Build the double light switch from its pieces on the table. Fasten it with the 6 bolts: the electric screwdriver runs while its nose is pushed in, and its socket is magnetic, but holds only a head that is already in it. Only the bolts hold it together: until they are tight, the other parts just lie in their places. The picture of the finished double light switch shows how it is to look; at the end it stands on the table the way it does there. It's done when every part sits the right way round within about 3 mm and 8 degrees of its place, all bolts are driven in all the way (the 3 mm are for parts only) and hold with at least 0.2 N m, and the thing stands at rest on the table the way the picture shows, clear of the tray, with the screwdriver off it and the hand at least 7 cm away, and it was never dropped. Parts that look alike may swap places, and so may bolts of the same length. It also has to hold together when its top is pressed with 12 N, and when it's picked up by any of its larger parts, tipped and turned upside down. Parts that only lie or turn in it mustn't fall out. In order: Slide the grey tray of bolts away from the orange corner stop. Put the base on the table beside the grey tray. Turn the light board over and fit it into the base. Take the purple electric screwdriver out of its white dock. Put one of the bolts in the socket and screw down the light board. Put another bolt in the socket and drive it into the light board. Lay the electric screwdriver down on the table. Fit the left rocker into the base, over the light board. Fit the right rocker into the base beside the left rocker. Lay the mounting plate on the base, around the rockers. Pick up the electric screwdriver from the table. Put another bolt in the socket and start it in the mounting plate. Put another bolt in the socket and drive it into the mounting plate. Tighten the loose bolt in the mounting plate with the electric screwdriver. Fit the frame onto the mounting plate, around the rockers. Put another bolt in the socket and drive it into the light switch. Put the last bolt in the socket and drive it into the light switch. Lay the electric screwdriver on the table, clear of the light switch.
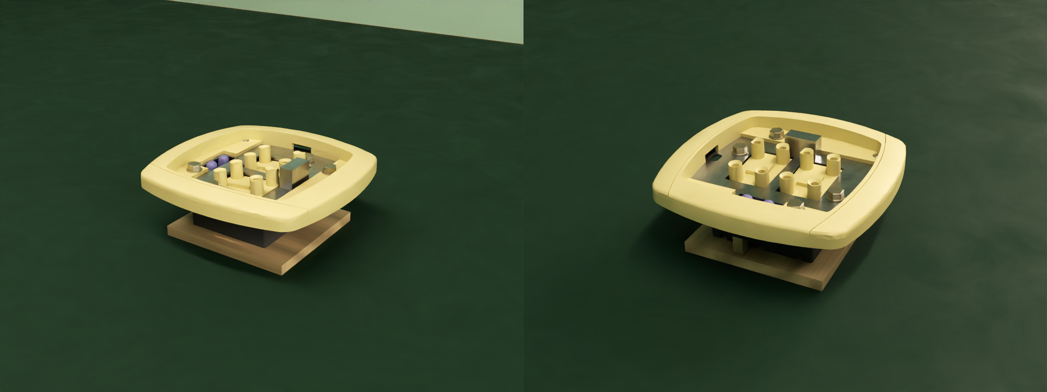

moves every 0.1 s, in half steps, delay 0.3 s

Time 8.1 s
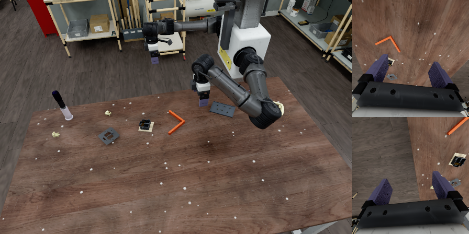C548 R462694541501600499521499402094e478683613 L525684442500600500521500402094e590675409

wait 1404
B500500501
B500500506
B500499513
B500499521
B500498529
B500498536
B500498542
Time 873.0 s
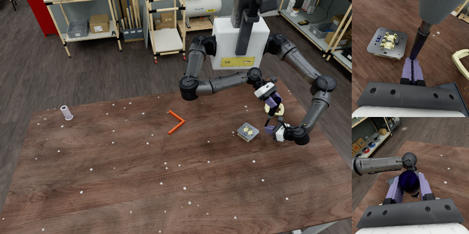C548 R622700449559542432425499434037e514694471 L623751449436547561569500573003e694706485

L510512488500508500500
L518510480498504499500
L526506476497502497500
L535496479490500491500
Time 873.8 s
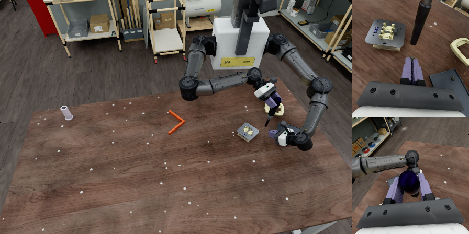C548 R622700449559542432425499434037e514694471 L630753443443553563574499567003e692703484

L561492520455496456500
L562500522455496456500
L560506522455496456500
L561512520455496454500
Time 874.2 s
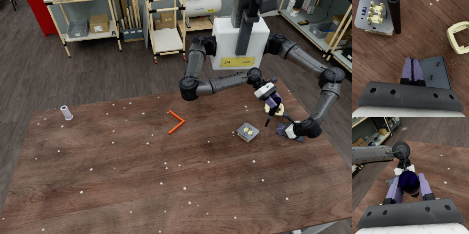C548 R622700449560542432425499434037e514694471 L643749446461582542572499569003e706688491

L561518520455496454500
L557524519458498459500
L552528515463498464500
L541530510470498473500
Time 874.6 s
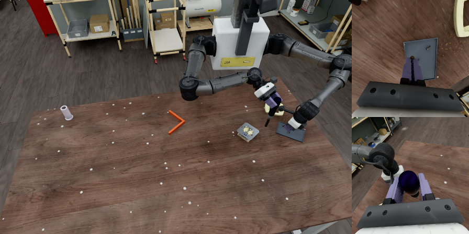C548 R622700449560542432425499434037e514694471 L656750451492599509570499572003e715678500

L528530504482498482500e502502501
L515526498492500491500
L508522494497500497500
L506518495
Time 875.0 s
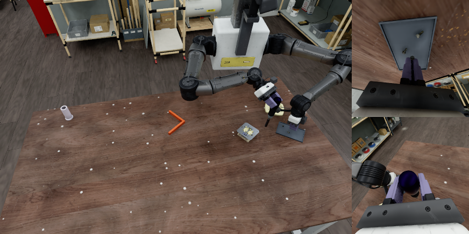C548 R622700449560542432425499434037e514694471 L666756454516597484568501573003e718678503

L503510497
L501506498
L501504498
hold
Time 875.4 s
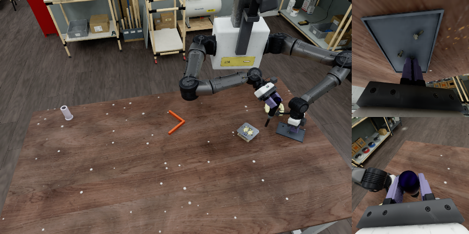C548 R622700449560542432425499434037e514694471 L668761453518597482568501573003e718679502

L500504500501500498514
L500504500501500498507
hold
hold
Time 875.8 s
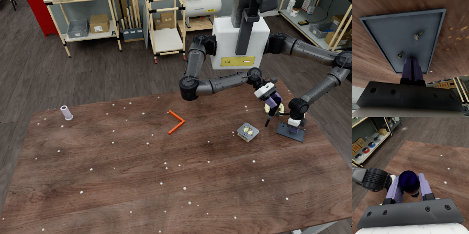C548 R622700449560542432425499434037e514694471 L668761453518597482568501573003e718679502

hold
hold
hold
hold
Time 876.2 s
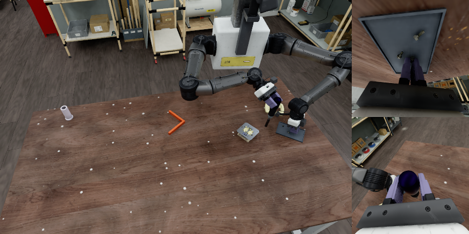C548 R622700449560542432425499434037e514694471 L668761453519597482568500573011e717679502

hold
hold
hold
hold
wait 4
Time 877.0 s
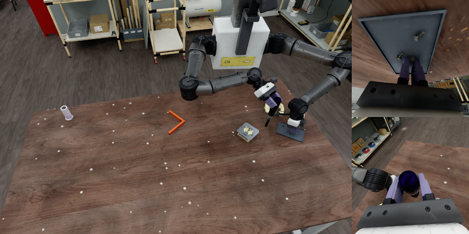C548 R622700449560542432425499434037e514694471 L668761453519597482568500573010e717679502

L498486501
L492460506
L491456508
L494478505
hold
L498500499
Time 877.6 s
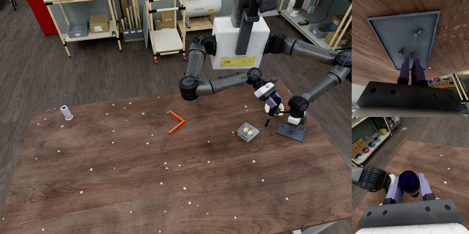C548 R622700449560542432425499434037e514694471 L667755454519597482568500573010e718677503

hold
hold
hold
hold
hold
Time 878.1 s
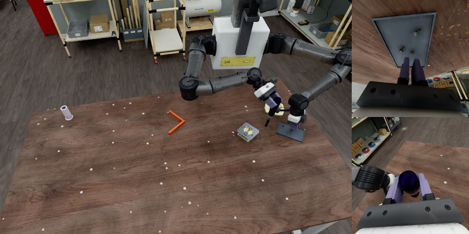C548 R622700449560542432425499434037e514694471 L666755454519597482568500573010e718676503

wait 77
L502502499
L505510497
L506518493500498500500
L509524492500496500500
L509524492
L508520494
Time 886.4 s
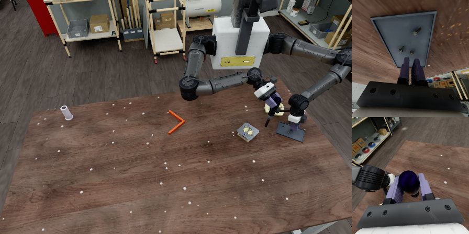C548 R622700449560542432425499434037e514694471 L667756454519597482568500573010e718677502

L505514497
L502508499
L501506498
hold
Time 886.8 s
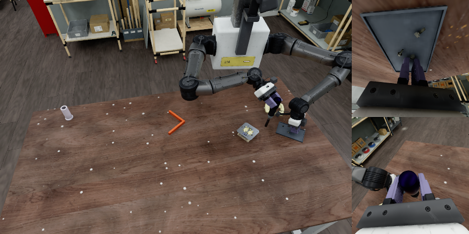C548 R622700449560542432425499434037e514694471 L669761452519597483567500574010e718680502

L501504498500500500491
hold
hold
hold
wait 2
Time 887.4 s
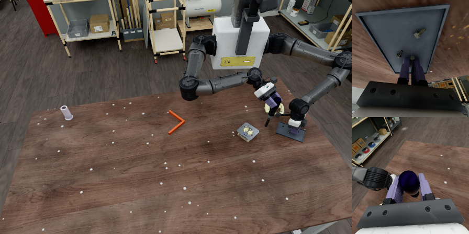C548 R622700449560542432425499434037e514694471 L669762452519597483567500574009e718680502

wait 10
L500500500
L500494500
L498482499501500502500
R501498498 L492466498505500506500
L479458494513500512500e496476499
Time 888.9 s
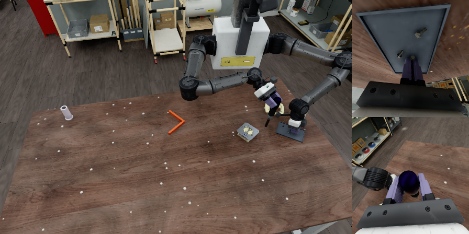C548 R622700449560542432425499434037e514694471 L669761452519597483567500574003e718680502

L465456490524502524500
L450462485534504533500
L438474484540504541500
L432484482543504544500
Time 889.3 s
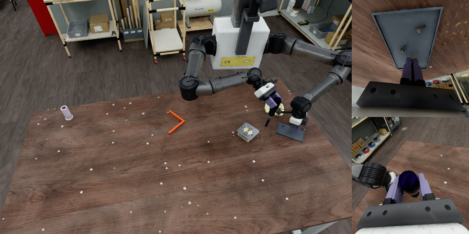C548 R622700449560542432425499434037e514694471 L666754452512599490567500574003e717676502

L430486482545504546500
L430490484545504546500
L432498482545504546500
L434508483545504544500
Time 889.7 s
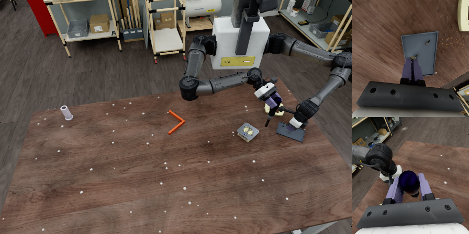C548 R622700449559542432425499434037e514694471 L652749448482596520570498572003e711682495

L434518483545504544500
L438526490539504538500
L446528501531502530500
L455522510519502520500
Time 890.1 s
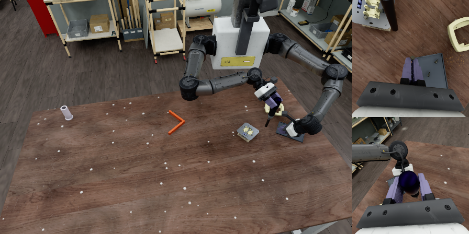C548 R622700449559542432425499434037e514694471 L638750444454572551573498569003e697696486

L467512520510500509500
L478504519503500503500e504500501
L488500513
L494498507
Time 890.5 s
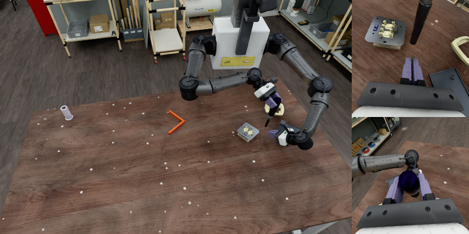C548 R622700449559543432425499434037e514694471 L626755445442550565574500567003e689706483

hold
hold
R500500500
hold
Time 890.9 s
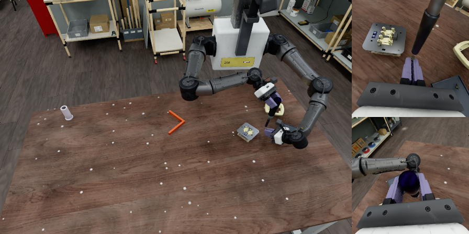C548 R622700449560542432425499434037e514694471 L624755448442549565574500567003e690705483

L500500500
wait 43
L499496502502500501500
L497492503
L497488503
L497486503501500502500
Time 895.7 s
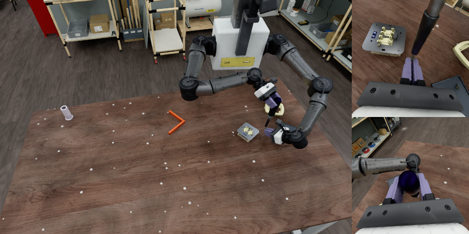C548 R622700449560542432425499434037e514694471 L624755448442549565574499567003e690705483

L498488501
L499492502
L500492500
L500492500
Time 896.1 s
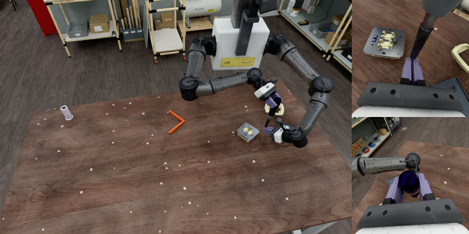C548 R622700449560542432425499434037e514694471 L623752449441547566574500567003e691705483

L500494500500488500500
L500494500500476500500
L501494502501468502500
L504496501501466502500
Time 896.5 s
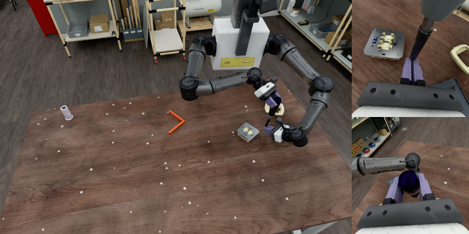C548 R622700449560542432425499434037e514694471 L623752449439548563572499569003e693704484

L504498499500468500500
L502498499500468500500e538492526
L501498498499468502500
L501498498499468502500
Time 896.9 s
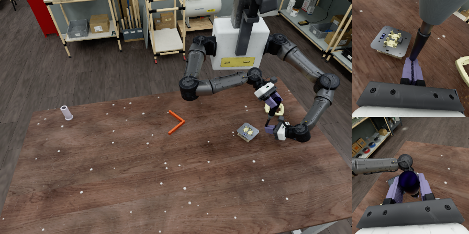C548 R622700449560542432425499434037e514694471 L623751450426548547553499585002e702704490

L499498502502466501500
L499496502502466501500
L501498502499468502500
L501498502499468502500
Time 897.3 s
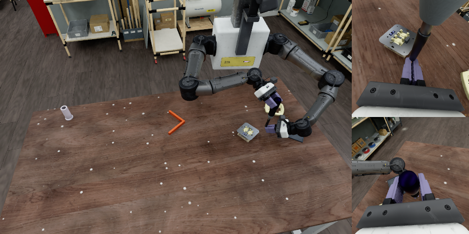C548 R622700449560542432425499434037e514694471 L623751450417548527531499595003e710703496

L503496503500468500500
R500500500500500500500 L504496501500468500500
R501500498 L502498499499468502500
L501498498499468502500e517480513
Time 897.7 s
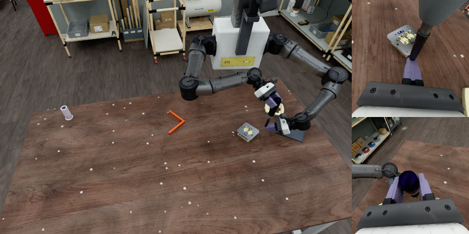C548 R622700449560543432425499434037e514694471 L623751451412548506507500600000e717702502

L498498499500468500500
L498498499500468500500
hold
L500498500500502500500
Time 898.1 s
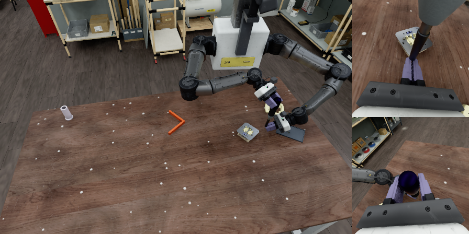C548 R622700449559543432425499434037e514694471 L622751451413548484482500598000e720698505

L500498500500512500500
L500498500499512502500
L500498500
hold
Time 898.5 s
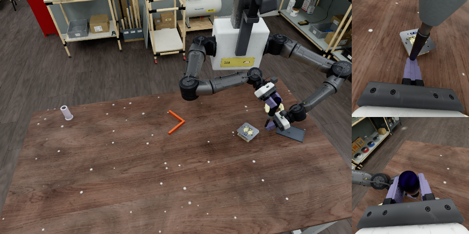C548 R622700449559543432425498434037e514694471 L622751451414548481478500598000e721697505

hold
hold
L501498498
hold
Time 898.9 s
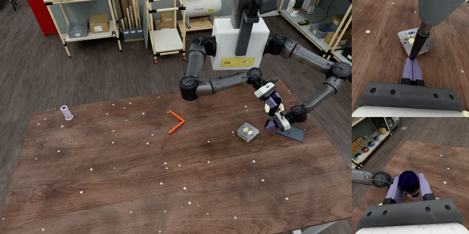C548 R622700449559543432425498434037e514694471 L622751451414547483481499598000e721698505

hold
hold
hold
hold
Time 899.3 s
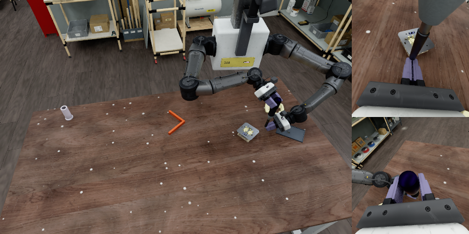C548 R622700449559543432425498434037e514694471 L622751451413547483481500598002e721698505

hold
hold
hold
hold
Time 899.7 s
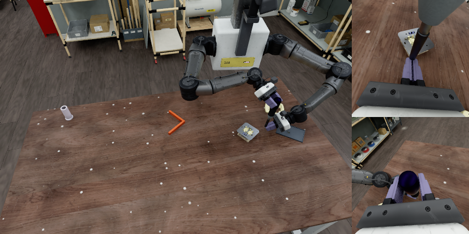C548 R622700449559543432425498434037e514694471 L622751451413547483481500598002e721698505

hold
hold
hold
hold
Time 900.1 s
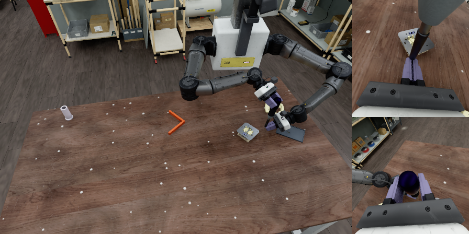C548 R622700449559543432425498434037e514694471 L622751451413547483481500598002e721698505

hold
L498500499500500500514
L498500499500500500510
hold
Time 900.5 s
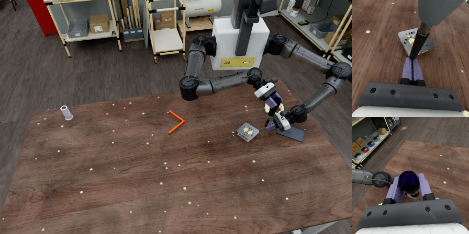C548 R622700449559543432425498434037e514694471 L622751451413547483481500598002e721698505

hold
hold
hold
R498498499
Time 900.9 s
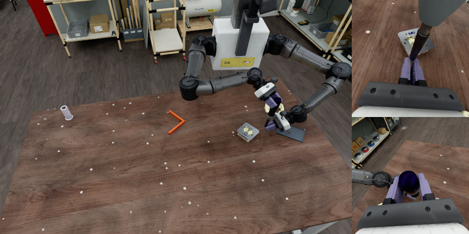C548 R622700449559543432425499434037e514694471 L622751451413547483481500598015e721698505

R490496499 L502500499
R480496498
R457496504 L504500501
R438498513
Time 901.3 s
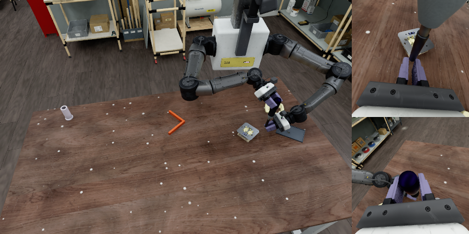C548 R621700449559543432425499434037e513694471 L622751451413547483481500598012e721698505

R422500523 L502498501499502502500
R419502528 L502494501498506506500
R426506526 L501486502499510512500
R442512521 L499480504499514518500
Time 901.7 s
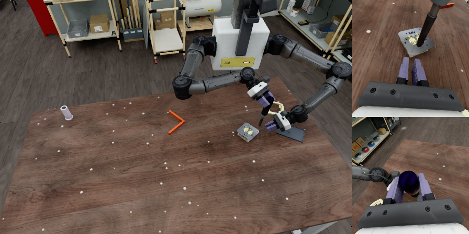C548 R609700452559543432425499434037e501694475 L623751451413547484481500598012e721699506

R468516509 L499482502497512518500
R489516503 L502486501498510514500
R500510500 L502492499
hold
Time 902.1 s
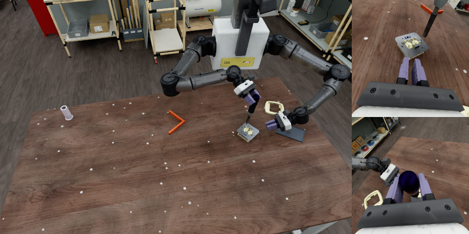C548 R596702456560543432425499434037e488696481 L623747452407537491490500599012e722705508

hold
hold
hold
hold
